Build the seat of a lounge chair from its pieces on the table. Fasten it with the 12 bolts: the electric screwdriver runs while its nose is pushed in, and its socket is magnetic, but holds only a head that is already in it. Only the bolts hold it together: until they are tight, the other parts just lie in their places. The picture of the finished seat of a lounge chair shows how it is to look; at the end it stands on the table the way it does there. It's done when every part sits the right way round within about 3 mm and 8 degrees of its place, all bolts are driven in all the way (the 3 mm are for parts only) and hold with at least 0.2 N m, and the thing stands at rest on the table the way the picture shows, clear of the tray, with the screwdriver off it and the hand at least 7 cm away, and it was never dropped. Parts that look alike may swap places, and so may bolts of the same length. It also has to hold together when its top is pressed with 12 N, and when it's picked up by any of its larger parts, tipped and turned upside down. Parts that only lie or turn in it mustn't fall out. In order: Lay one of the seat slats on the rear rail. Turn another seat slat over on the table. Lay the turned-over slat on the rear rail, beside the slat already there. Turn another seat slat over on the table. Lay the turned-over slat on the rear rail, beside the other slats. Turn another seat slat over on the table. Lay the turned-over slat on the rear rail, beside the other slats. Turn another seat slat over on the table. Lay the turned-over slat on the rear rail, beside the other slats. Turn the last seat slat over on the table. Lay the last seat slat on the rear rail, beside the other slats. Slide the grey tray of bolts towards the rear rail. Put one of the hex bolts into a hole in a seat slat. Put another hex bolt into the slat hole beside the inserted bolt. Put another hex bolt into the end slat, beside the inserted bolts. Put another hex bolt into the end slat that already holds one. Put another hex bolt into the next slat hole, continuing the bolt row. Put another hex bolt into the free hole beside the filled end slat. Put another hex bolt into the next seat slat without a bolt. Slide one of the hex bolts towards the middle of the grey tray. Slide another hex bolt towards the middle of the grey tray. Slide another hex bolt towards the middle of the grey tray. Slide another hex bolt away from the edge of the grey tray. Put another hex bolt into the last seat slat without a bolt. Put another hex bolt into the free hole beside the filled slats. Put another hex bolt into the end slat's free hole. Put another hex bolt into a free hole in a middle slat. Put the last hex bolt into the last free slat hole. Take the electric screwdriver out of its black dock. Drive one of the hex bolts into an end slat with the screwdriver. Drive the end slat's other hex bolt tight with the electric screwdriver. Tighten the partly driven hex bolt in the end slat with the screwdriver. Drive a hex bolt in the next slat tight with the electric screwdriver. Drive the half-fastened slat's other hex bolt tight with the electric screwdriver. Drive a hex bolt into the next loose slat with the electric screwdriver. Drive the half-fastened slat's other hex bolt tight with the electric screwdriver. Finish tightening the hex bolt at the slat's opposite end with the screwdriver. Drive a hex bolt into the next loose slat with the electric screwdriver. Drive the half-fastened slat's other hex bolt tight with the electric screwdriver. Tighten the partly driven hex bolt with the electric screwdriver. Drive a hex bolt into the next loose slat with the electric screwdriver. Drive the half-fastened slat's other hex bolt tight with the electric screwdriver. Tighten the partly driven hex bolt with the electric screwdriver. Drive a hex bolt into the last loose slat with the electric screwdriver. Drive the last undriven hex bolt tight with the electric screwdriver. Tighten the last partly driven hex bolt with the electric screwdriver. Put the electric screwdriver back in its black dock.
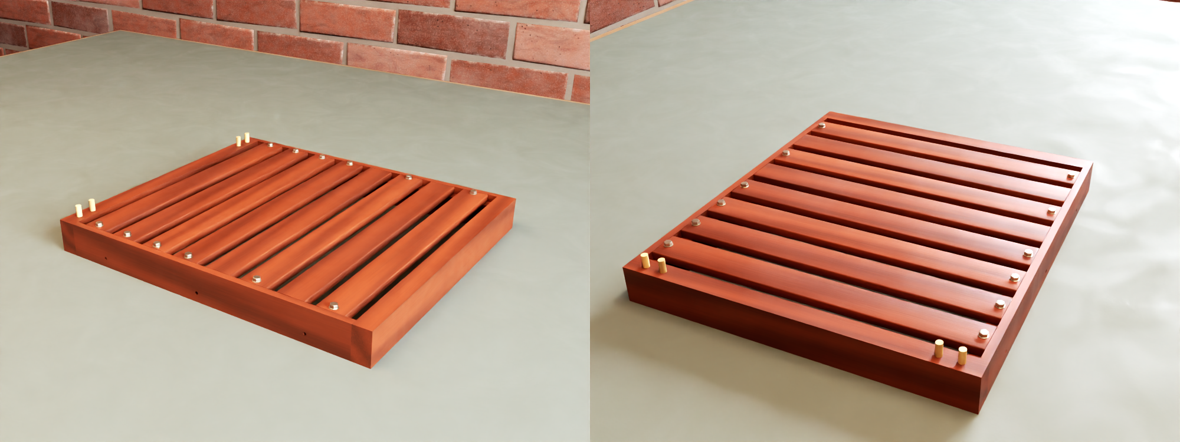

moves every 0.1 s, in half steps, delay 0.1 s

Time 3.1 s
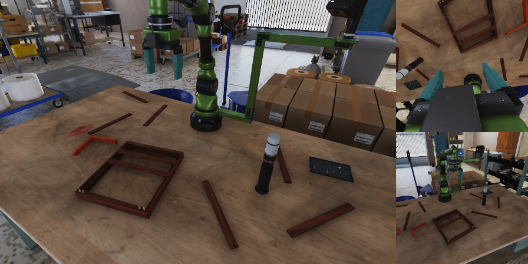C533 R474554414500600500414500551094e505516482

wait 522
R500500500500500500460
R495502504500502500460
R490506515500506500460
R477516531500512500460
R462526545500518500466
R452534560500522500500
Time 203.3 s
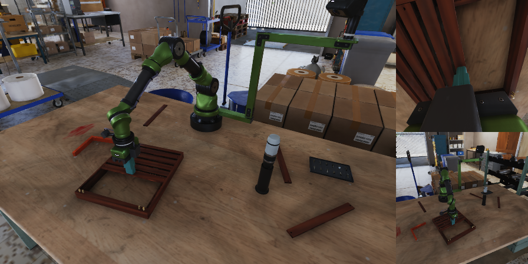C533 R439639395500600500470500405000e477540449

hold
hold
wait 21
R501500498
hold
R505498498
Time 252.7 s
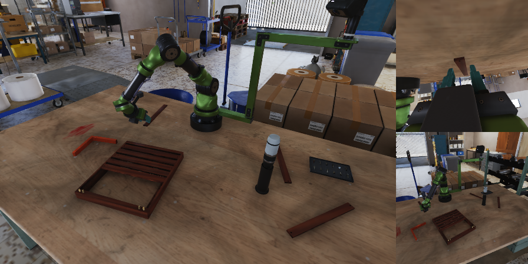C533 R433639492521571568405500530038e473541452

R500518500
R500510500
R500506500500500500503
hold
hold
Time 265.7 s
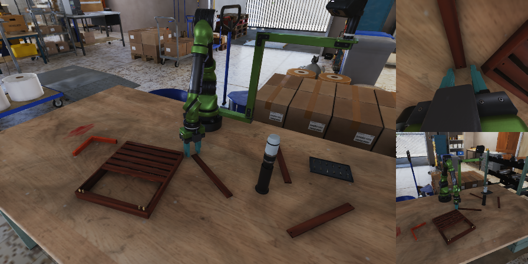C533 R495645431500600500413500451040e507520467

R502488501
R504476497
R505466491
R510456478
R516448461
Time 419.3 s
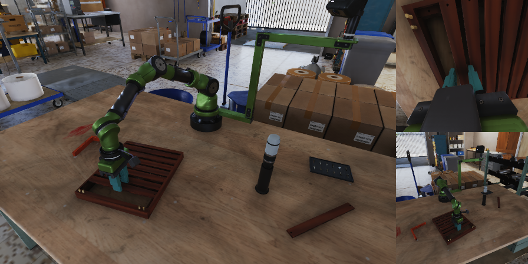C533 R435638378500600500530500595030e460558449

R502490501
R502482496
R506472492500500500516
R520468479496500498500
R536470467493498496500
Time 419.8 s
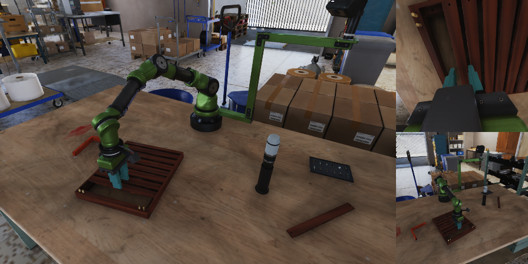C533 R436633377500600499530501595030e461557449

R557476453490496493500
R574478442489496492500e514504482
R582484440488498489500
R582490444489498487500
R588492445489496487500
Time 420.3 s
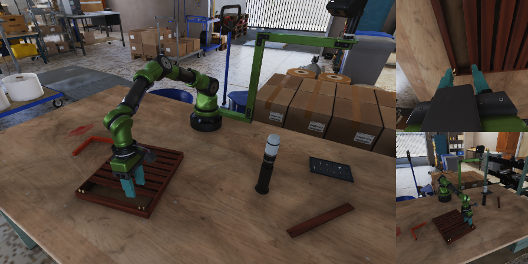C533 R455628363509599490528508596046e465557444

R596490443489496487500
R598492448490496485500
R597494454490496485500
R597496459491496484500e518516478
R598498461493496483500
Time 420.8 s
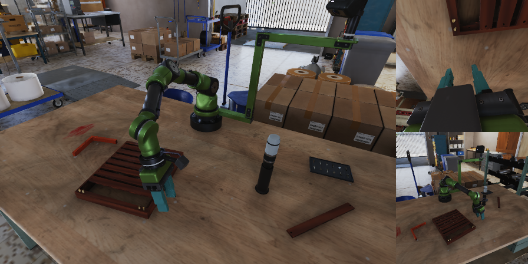C533 R481625349522596481526513596046e472559437

R599502467495494484500
R604502471495494484500
R604504474495496484500
R606504475496496482500e529526475
R607502478498494483500
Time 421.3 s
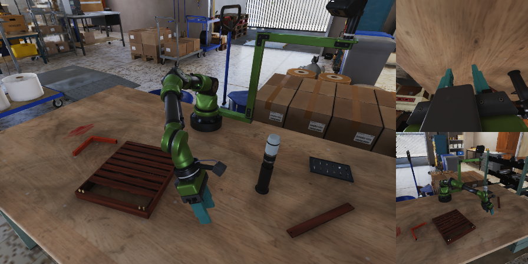C533 R510626340538590478523513596046e480564430

R605504481500494484500
R607508487500496482500
R608512489501496480500
R607512496500494482500
R605514504502494483500
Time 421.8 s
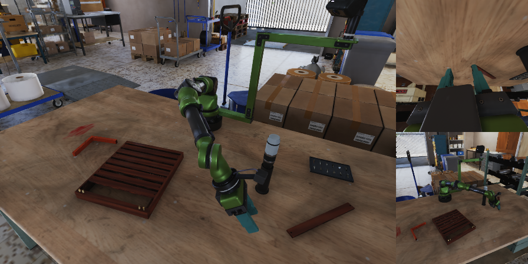C533 R540628336554582481520509598046e491572423

R603514507505494482500e538536484
R600514508505494482500
R589516511503494486500
R577514514504494488500
R556512514503496490500
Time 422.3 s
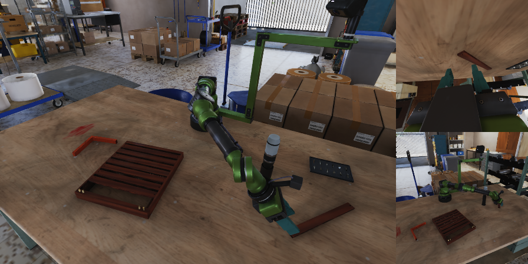C533 R567632339566574488515502599046e503580419

R536508510502498492500
R518504505
hold
hold
hold
R500500500
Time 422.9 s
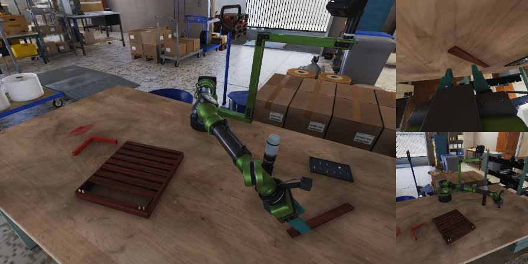C533 R574634341570571490514500599046e506583418

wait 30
R500502500
R501506498
R502514496
R503524499
R503530504
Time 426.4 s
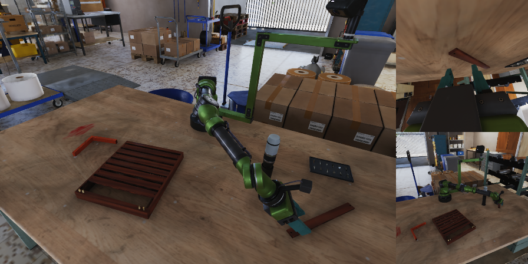C533 R574636340570571490514500599046e507584418

R501532503
R498528504
R495520509500498500500
R492510514
R490504519500494500500
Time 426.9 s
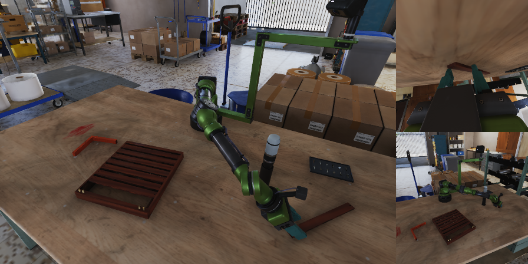C533 R574643342570571491513500599046e506587418

R489502526500488500500
R488500527500486500500
R488500532500484500500
R488500532500482500500
R490498531502482501500
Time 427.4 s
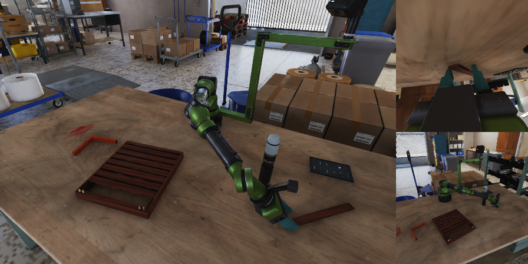C533 R571643350571571499501501600046e499585419

R490498531502484501500e485502503
R492500528500486500500
R494502520500488500500
R498500512500492500500
hold
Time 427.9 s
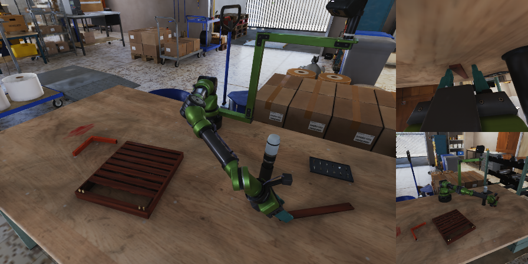C533 R569643356570571508487501599046e495585420

hold
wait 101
R498500499
R496500495
R495500493
R493500492500498500500
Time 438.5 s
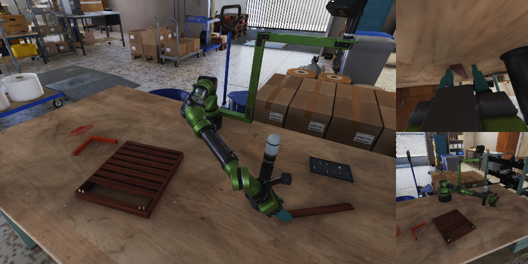C533 R568643356570571509487501599046e496585420

R491500491
R493500492
R497502494
R498502495
hold
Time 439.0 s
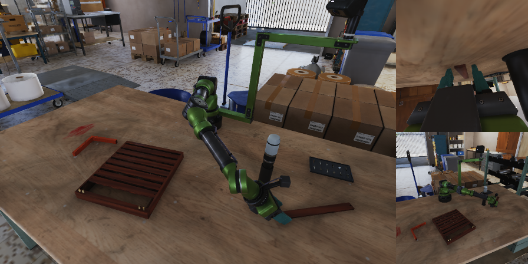C533 R566643354570571510486501599046e498586419

hold
R500500500500498500497
R500500500500498500496
R500500500500500500508
hold
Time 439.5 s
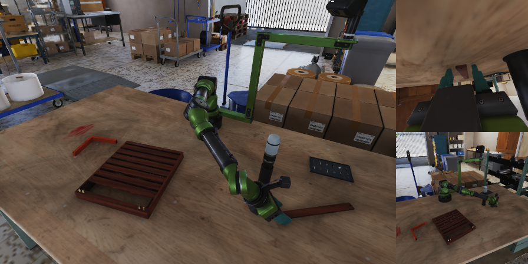C533 R566643354570571510485501599046e499587419

R500500500500500500497
R500500500
hold
hold
hold
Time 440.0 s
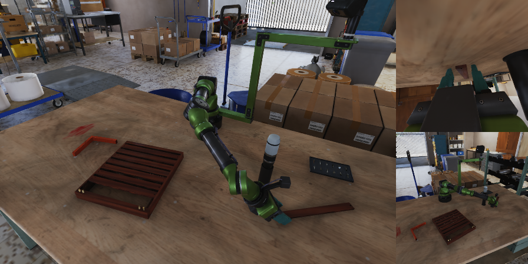C533 R566643354570571510485500599044e499587419

R500500500500500500497
hold
R500500500500500500497
hold
R500500500500500500497
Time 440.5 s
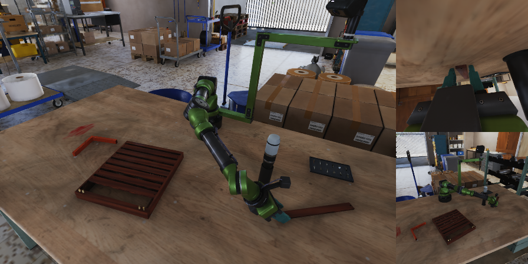C533 R566643354570571510485500599033e499587419

hold
R500500500500500500497
hold
R500500500500500500497
hold
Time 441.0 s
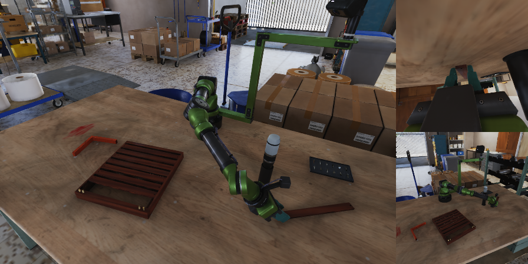C533 R566643354570571510485500599027e499587419

R500500500500500500497
hold
hold
R500500500500500500496
R500500500500500500508
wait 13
R500498500
R500494500
R500488500
R498478499
R489472499
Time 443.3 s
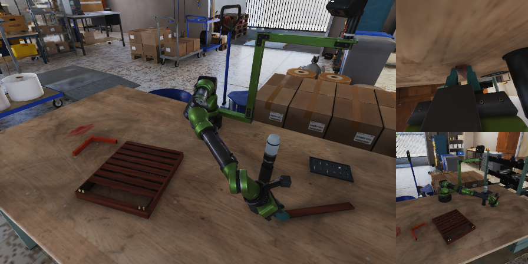C533 R566642354570571510485501599024e499586419

R474472498
R457478495
R437486491
R425490492502502501500
R429484496502504505500
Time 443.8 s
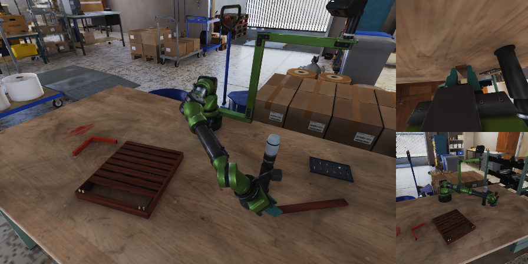C533 R557636353570571510485501599024e494582420

R437472503498508512500
R448460513499512520500
R457448525500516525500e461422536
R463440530499518527500
R467436532500518530500
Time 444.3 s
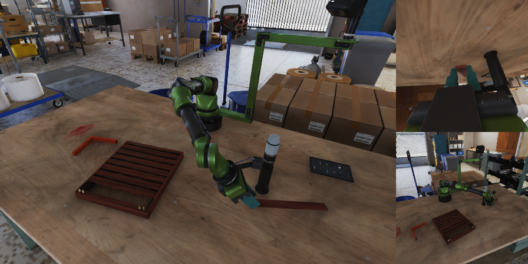C533 R540627355560580503495500600024e484569427

R466430534502518530500
R465426536502520530500
R467432537505520530500
R470436539506520531500
R469440540506518531500e528446540
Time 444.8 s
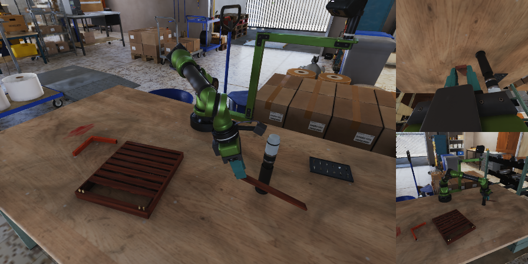C533 R531608365534594495514500599024e485544440

R469444540507518529500
R470446536509520530500
R471448532511520531500
R472452535512520529500
R473456538513520527500
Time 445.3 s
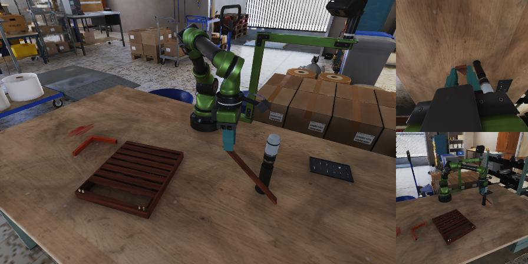C533 R522592375505600498533500594024e494532450

R473460538513518527500
R476464537514518528500
R479466539515520526500
R480470542515520526500
R477472542518518526500
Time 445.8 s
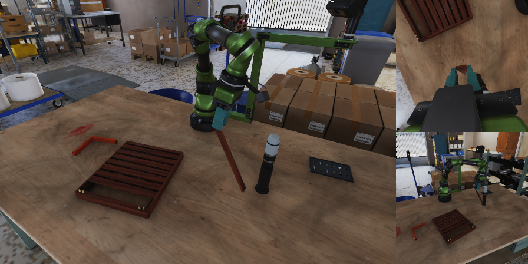C533 R515581386480597512551500586024e503528453

R477476542518518526500
R478484541519520524500
R480490542522520523500
R482496542522520523500
R484500543520518522500
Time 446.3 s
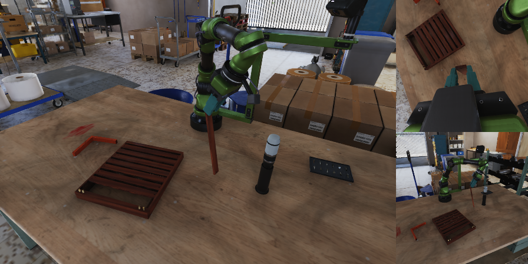C533 R509575398462586534566499575024e509527453

R485504540519516519500
R487506536520516518500e541502499
R488510535521516516500
R489516537521516516500
R486522538521518516500e566516495
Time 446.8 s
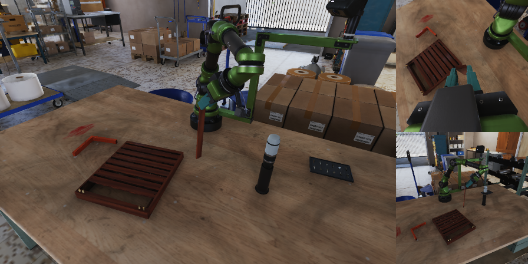C533 R505576408456570556578499563024e519527453

R486528538521518516500e558520488
R487530534519516515500
R491532525515512510500
R499534506507508504500
R510530485496504498500
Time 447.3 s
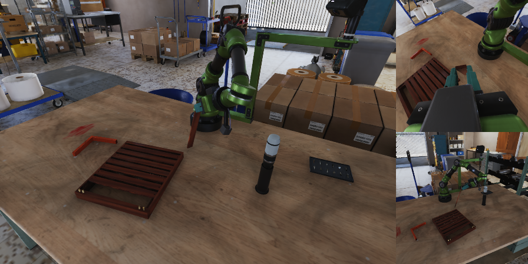C533 R502584418457552574586500550024e530532450

R522528464488502493500
R531528446479500489500
R539530435474500486508
R539534430472500485508
R539538428470500484500e501522478
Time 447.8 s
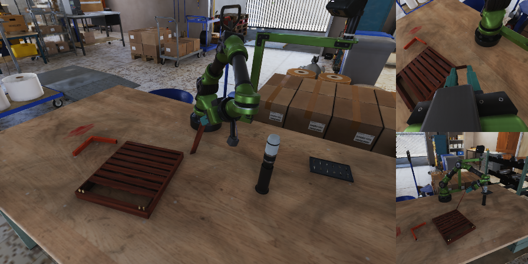C533 R509592407463564567587500549024e528536444

R540544429468500483500
R538550434468500483500
R533560438468500483500
R531568442466500482500e501506494
R528572447466500482500
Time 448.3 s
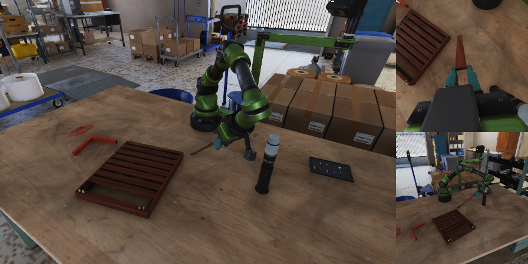C533 R519605388474585547587500549024e528542438

R525576454466500482500
R520582463467500480500
R515582472469500481500
R512578482472500485500
R511572488475500487500
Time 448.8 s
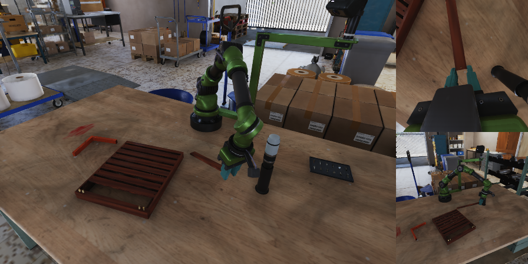C533 R525627377490597520587499549024e527542438

R506564492479500489500
R502552496484500492500
R499538497489500494500
R499526497493500496500
R498518499495500497500
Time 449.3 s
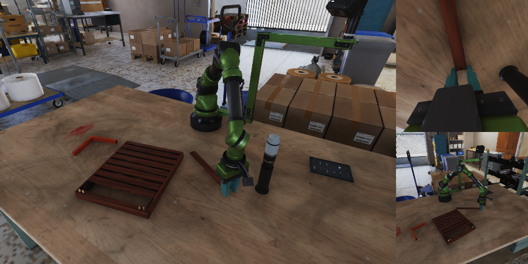C533 R527643375499600503587500549024e525542437

R497510501
hold
hold
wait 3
R500500500500500500516
hold
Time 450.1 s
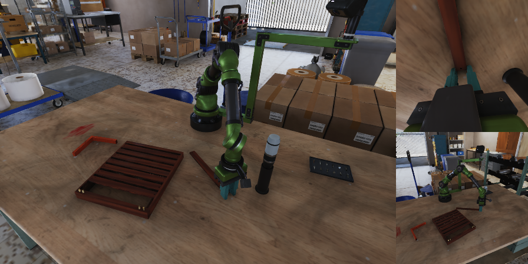C533 R526646375500600501587500549024e524542437

hold
hold
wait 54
R500496500
R498492499
R497484501
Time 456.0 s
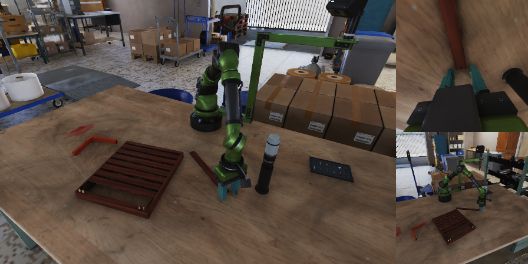C533 R526646375500600501587500549040e524542437

R496474503
R493464510
R486454522
R476450537
R466446550
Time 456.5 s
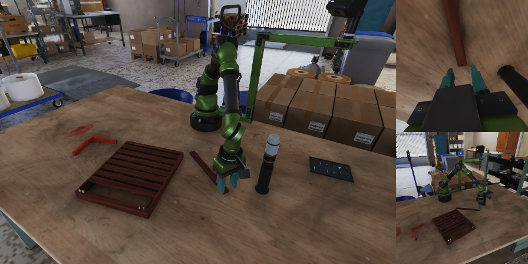C533 R524637377500600500587500549040e523537442

R461446561
R459456573
R462470579
R469484572
R476494558
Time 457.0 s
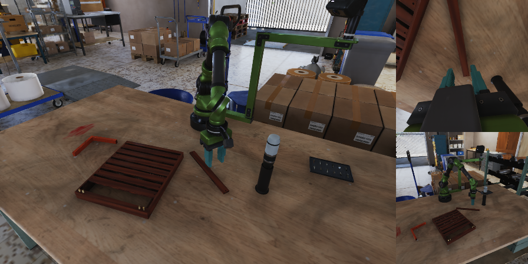C533 R514625395500600500587500549040e517523460

R483498541
R490500522
R495500509
R499500502
hold
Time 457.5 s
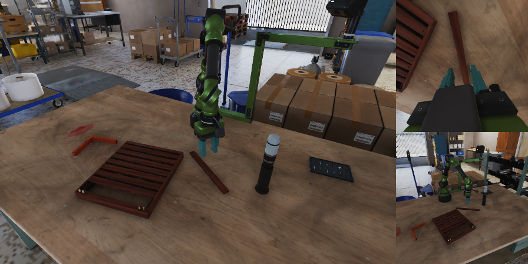C533 R510624405500600500587500549040e515520467

hold
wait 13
R500500500500500500497
R499508502
R498518504
R499538502
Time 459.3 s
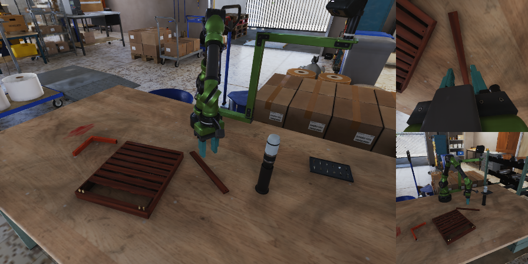C533 R510625405500600501587500549040e515520466

R500558500
R500566500
R502564501
R502552501
R501536503
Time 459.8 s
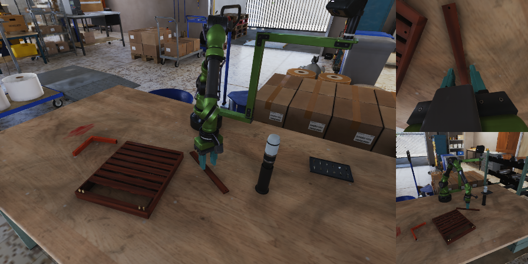C533 R510641405500600501587499549037e516525457

R501522503499500502503
R500512500
hold
R498502499498500499497
hold
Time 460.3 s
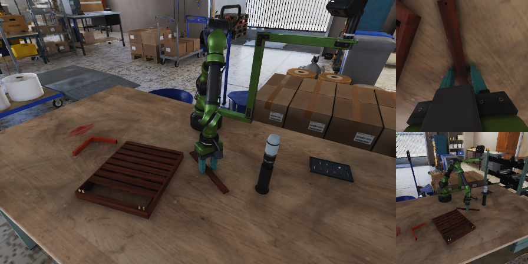C533 R510645405499600500587500549040e517527453

hold
hold
R500498500500500500497
R500500500500500500497
R500500500
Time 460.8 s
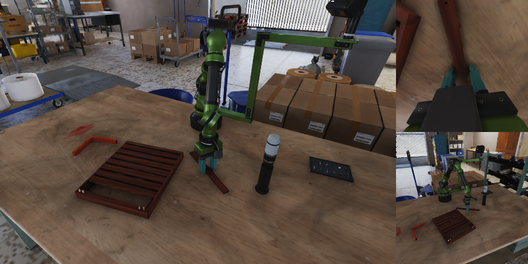C533 R510645405500600500587500549034e517527453

R500500500500500500497
hold
R500500500500500500497
hold
R500500500500500500497
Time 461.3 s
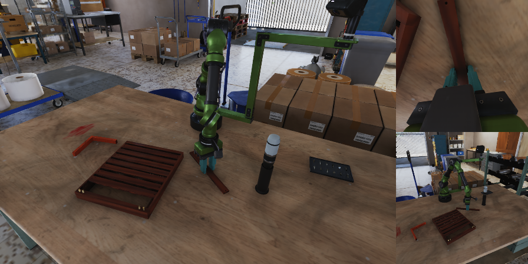C533 R510645405500600500587500549028e517527453

hold
R500500500500500500497
hold
R500500500500500500497
hold
R500500500500500500497
hold
R500500500500500500497
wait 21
R500498500
R498492499
